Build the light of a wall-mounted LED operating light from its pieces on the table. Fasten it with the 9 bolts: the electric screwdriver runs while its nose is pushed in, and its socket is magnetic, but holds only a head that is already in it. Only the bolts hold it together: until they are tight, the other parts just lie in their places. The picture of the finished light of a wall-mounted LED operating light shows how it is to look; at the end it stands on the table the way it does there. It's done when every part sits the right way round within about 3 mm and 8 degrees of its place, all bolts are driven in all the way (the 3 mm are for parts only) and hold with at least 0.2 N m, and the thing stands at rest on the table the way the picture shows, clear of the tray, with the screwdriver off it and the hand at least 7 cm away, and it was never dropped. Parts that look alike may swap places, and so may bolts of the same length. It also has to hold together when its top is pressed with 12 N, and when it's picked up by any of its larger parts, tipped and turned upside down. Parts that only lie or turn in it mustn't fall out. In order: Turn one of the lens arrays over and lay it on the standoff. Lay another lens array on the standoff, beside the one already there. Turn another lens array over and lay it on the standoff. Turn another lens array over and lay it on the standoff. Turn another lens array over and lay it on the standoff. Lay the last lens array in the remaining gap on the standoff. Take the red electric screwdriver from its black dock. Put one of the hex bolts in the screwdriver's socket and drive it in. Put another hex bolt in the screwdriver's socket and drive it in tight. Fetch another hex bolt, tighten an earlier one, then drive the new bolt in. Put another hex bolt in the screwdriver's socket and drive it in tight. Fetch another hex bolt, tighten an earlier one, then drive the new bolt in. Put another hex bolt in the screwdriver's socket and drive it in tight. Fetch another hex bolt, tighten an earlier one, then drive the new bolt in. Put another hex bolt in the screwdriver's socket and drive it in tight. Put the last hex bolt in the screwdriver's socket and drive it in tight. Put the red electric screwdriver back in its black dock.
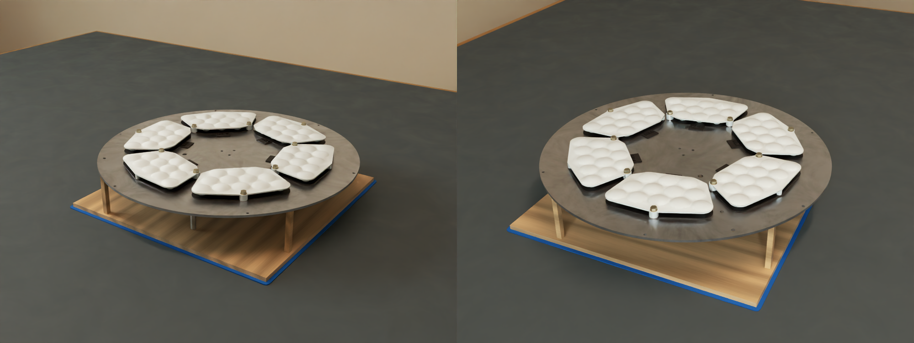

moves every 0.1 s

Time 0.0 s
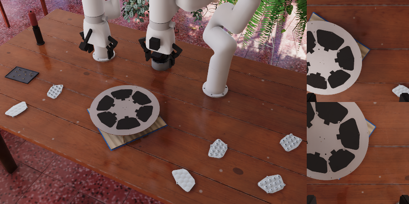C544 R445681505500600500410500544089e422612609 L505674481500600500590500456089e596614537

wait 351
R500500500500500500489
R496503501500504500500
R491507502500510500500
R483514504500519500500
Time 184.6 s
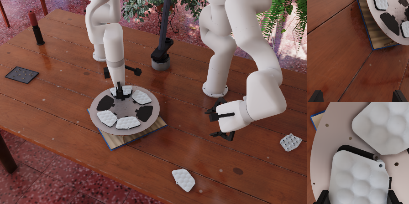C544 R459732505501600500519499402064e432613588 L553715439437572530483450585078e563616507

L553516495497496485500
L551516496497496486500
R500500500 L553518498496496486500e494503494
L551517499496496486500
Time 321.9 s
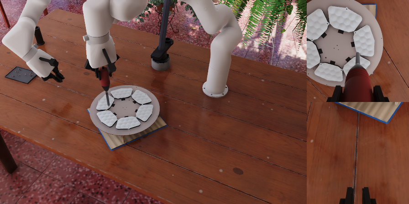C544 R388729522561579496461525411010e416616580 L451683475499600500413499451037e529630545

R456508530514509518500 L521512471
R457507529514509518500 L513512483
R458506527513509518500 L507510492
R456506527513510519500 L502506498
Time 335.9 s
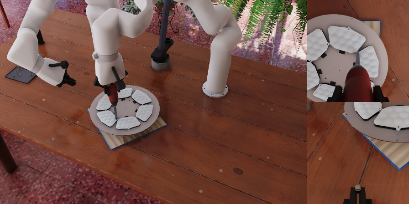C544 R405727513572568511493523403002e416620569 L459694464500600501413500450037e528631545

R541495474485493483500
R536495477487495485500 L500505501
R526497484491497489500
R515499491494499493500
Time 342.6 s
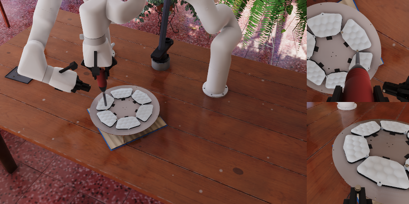C544 R424725502587549506506500400002e415623563 L447687478499600500400499496037e530629545

hold
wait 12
L500500500
L500503500500502500500
L500507499500503500500
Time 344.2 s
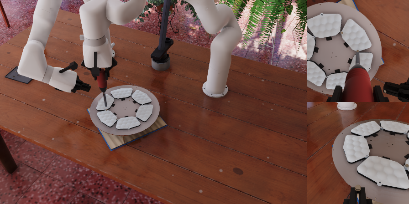C544 R424725502587549506506500400002e415624563 L448688478500600500400500498037e530629545

L500508499500502500500
L500507499
L500505500
L500504500
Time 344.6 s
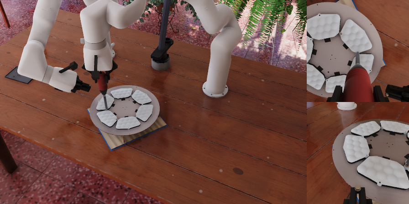C544 R424725502587549506506500400002e415623563 L448691478500600500400500499037e530629545

L500502500
L500501500
L500501500
hold
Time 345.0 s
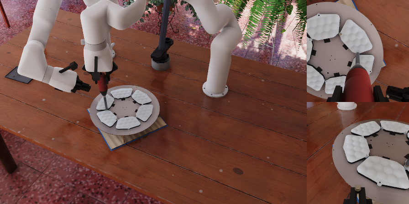C544 R424725502587549506506500400002e415623563 L448692478500600500400500499037e530629545

L500501500
hold
L500501500
L500501500
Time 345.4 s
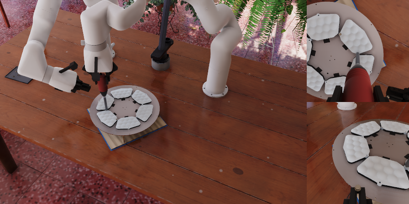C544 R424725502587549506506500400002e415624563 L448693478500600500400500499037e530630545

hold
L500500500
hold
hold
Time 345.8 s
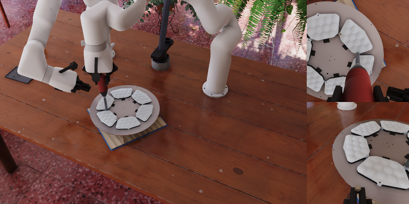C544 R424725502587549506506500400002e415624563 L448693478500600500400500499037e530630545

hold
hold
hold
hold
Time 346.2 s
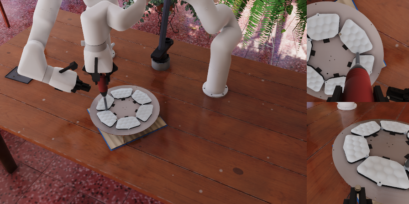C544 R424725502587549506506500400002e415624563 L448693478500600500400500499037e530630545

hold
hold
hold
hold
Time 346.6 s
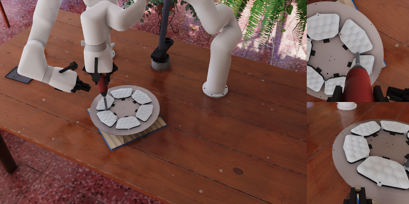C544 R424725502587549506506500400002e415624563 L448693478499600500400499499037e530630545

hold
hold
hold
L500500500
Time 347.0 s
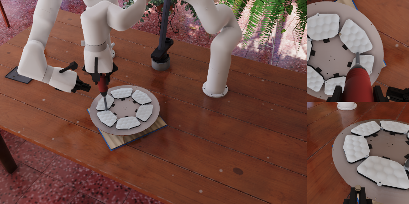C544 R424725502587549506506500400002e415624563 L448693478499600500400499499037e530630545

L500501500
L500502500
L500503500
L500505500
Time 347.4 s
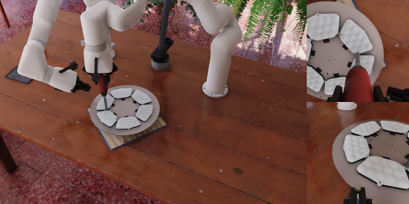C544 R424725502587549506506500400002e415624563 L448693478500600501400500499037e530630545

L500506500
L500506500
hold
hold
